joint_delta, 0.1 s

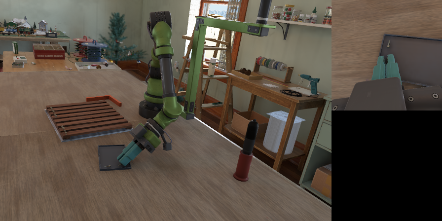R joints -55 42 16 114 -114 60 129, 305 365 21, 75 7 -65, 9 -100 0, 6. Camera 584 1042 476, -49 -80 -36, -87 48 11

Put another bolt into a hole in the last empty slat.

R508470506506531495462494
